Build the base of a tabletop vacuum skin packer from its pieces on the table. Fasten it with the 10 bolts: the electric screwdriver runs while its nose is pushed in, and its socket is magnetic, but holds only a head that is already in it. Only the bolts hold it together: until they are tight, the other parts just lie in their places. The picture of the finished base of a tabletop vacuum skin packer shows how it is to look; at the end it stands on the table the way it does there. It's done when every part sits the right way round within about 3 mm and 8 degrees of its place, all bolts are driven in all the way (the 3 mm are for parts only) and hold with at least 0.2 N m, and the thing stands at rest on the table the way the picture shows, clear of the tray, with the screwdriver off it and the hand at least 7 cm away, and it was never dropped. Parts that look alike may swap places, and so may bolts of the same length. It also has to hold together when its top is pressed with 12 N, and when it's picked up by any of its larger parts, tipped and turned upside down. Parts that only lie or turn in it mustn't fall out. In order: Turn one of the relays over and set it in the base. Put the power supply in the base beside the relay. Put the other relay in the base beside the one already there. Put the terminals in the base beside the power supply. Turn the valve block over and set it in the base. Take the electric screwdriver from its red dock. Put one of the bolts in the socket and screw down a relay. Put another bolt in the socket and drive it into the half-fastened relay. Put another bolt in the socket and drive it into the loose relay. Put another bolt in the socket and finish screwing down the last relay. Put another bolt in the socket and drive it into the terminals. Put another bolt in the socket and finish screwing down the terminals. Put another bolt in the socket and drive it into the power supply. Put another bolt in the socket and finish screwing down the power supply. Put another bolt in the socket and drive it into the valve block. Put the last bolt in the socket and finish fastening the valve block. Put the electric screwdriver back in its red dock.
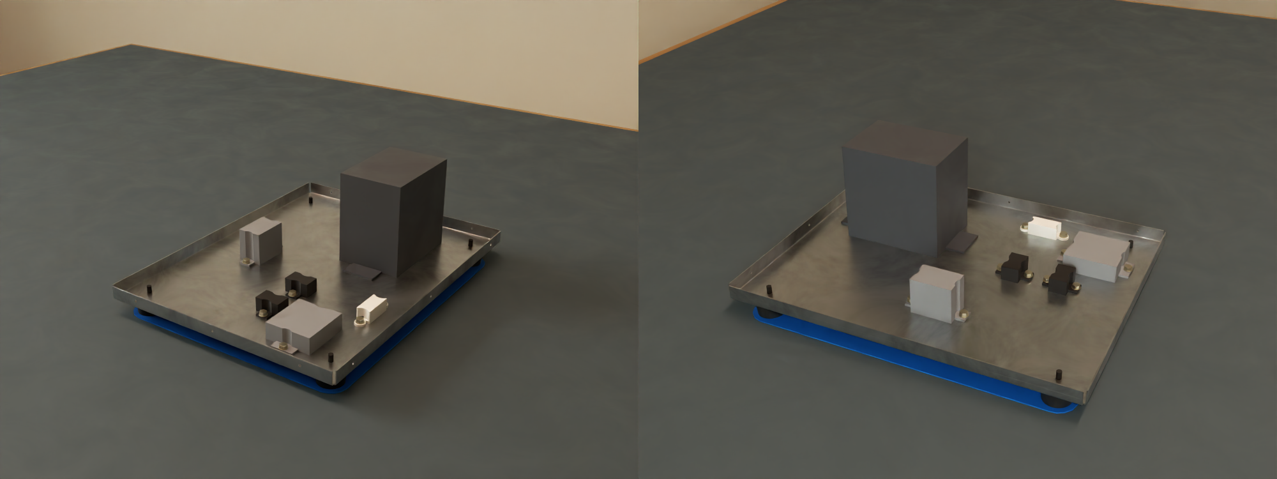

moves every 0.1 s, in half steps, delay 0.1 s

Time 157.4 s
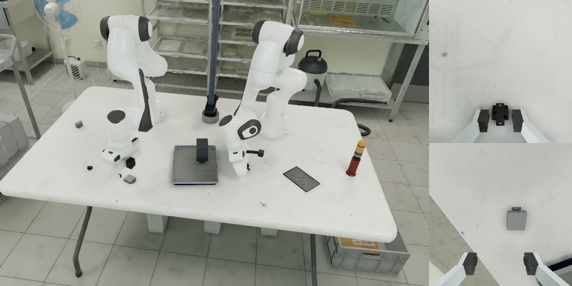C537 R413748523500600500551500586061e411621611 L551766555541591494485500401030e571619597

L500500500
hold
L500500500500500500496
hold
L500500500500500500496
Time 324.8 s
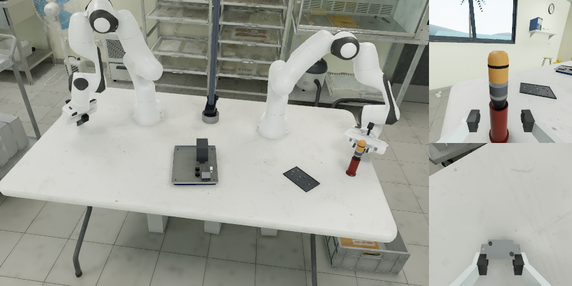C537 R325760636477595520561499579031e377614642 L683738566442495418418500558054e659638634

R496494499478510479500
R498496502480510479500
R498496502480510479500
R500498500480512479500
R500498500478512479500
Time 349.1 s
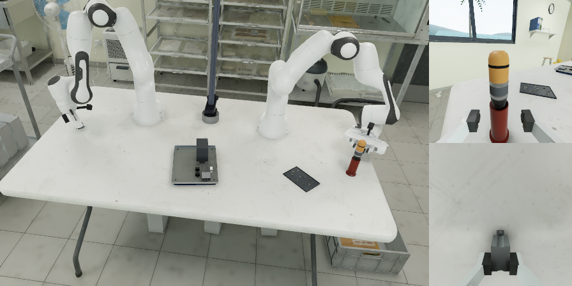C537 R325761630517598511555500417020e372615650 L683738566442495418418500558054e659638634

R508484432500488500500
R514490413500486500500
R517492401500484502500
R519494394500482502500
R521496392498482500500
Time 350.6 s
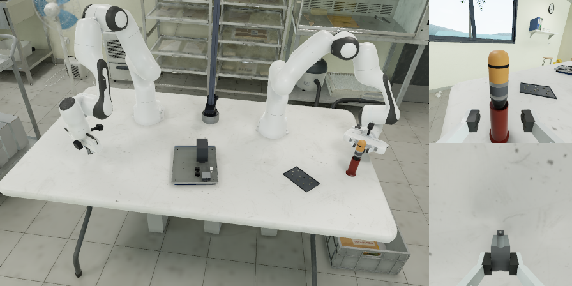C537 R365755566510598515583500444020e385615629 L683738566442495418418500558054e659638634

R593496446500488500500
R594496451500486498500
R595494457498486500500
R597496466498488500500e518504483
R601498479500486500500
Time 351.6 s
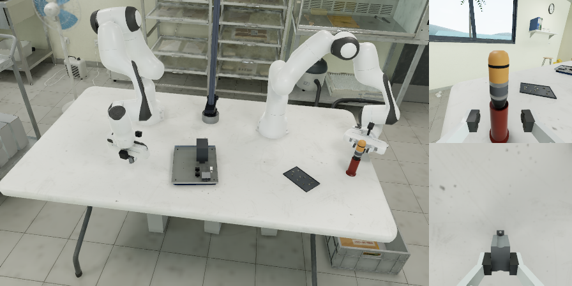C537 R420753553505598518595500468020e400616620 L683738566442495418418500558054e659638634

R607494505500484498500
R608496503500484498500
R608496501502482500500e523510478
R608494503502478500500
R608494503500476498500
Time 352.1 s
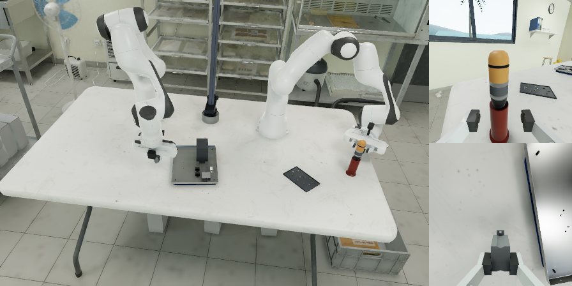C537 R449751554502598520599501485020e408618616 L683738566442495418418500558054e659638634

R605494504500476498500
R593494506502478498500
R581492503500482498500
R557494502500488498500
R535496501500492498500
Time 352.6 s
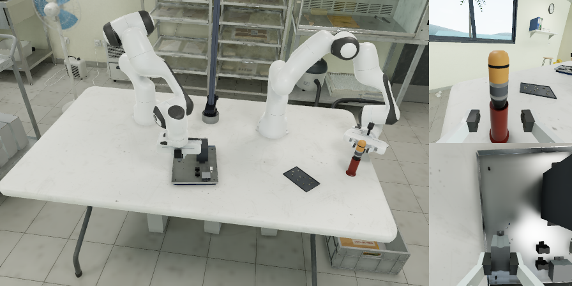C537 R472750555499598521600500503020e415621611 L683738566442495418418500558054e659638634

R512498501
R504500501
hold
hold
hold
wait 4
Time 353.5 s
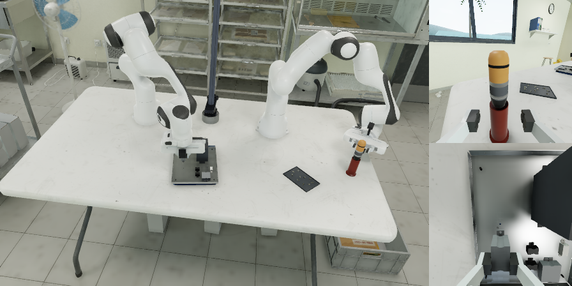C537 R474750555500598521600499504020e415621610 L683738566442495418418500558054e659638634

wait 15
R500506500
R500520500
R500534500
R500536500
R500530498
R500522498
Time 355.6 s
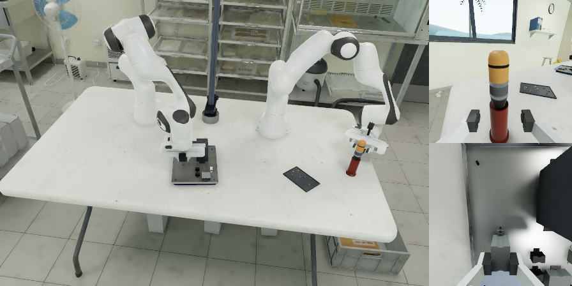C537 R474756555500598521600499504020e415625605 L683738566442495418418500558054e659638634

R500514500500500502500
hold
R500500500
hold
hold
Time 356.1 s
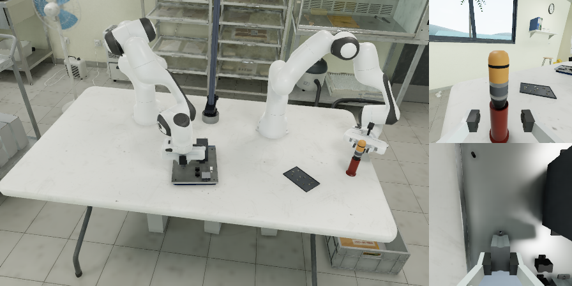C537 R474759554499598521600500504020e416626604 L683738566442495418418500558054e659638634

Re509496504
R500502500
R500504500
R500506500
R502506500
R500506500
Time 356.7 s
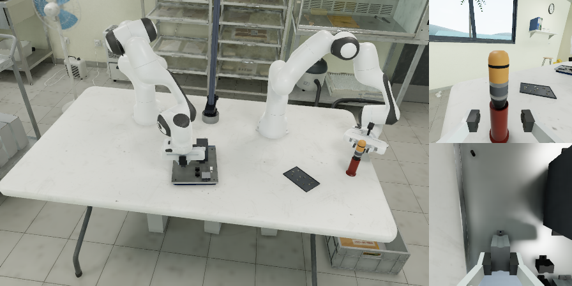C537 R474760554499598521600500504020e417627604 L683738566442495418418500558054e659638634

R498506500
hold
R498506502
R500506502500500500500
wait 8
Re528494510
hold
hold
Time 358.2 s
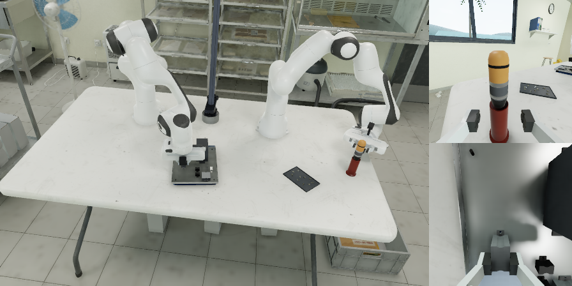C537 R474760554499598521600500505020e421626606 L683738566442495418418500558054e659638634

hold
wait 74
L500500500500500500503
R500504502 L495500493
R500502502500500500514 L490500481
R500500502500500500506 L482498468500500500496
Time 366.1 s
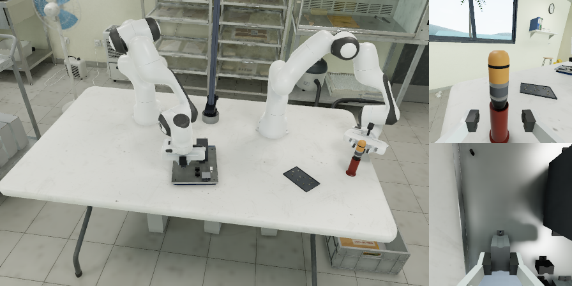C537 R474760554499598521600500505020e421626606 L682738564442495418418500558057e658638633

L476498460
L476498460
L478498467
R498498500 L483498474
R498494500 L487498483
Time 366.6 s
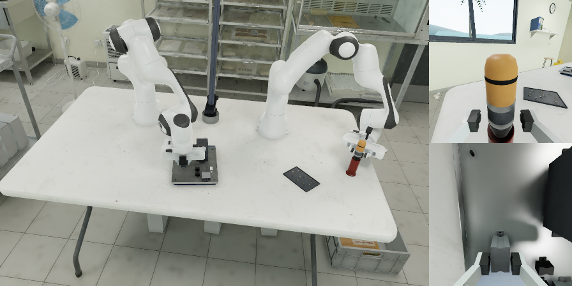C537 R474760555499598521600500505026e421625606 L676737554442495418418500558052e657636629

R500484500 L493500492
R500472500 L497500497500500502460
R506458499500496498500 L498500498500500502460
R516444499498492498500 L500500500500500500460
R535434497497484495500 L502500500500500500490
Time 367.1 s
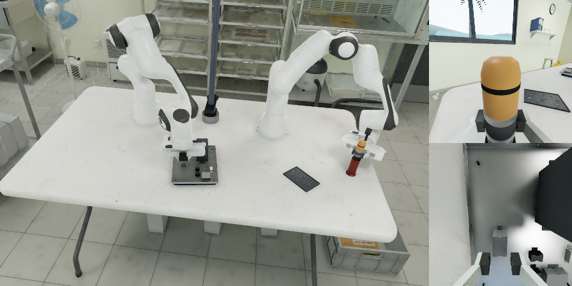C537 R475751555500598520600499507026e420621611 L675737553442494418418499558035e657636628

R552426495493476492509 L502500500498500500490
R563424491492468490500 L502500500500500500490
R572426489492464490519
R574428489492462490500
R573428491490462490505
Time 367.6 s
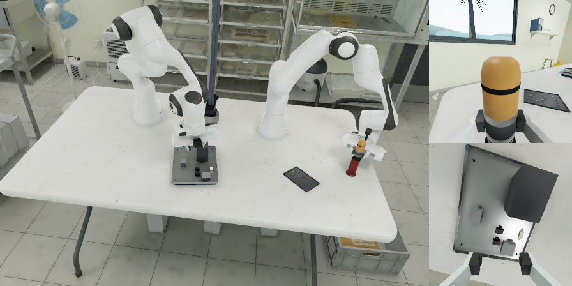C537 R492731552503599513593492537049e423616619 L675737553442494419418499558035e657636628

R575426492490462490500
R577428492490462492500
R577428492490462492500
R575428492490462492500
R574428489489462494500
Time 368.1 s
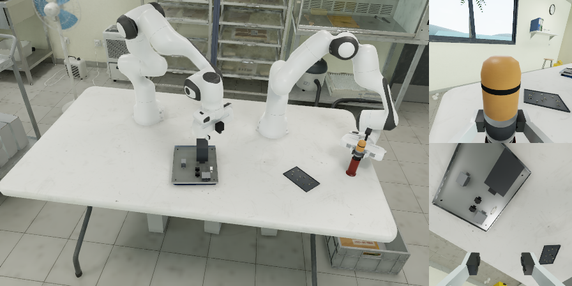C537 R513711550508600505572491569054e426615621 L675737553442494419418499558035e657636628

R573426491487462493500
R573424491487462493500
R573426491487462493500
R567434492489466496500
R557442492491470496500e514516481
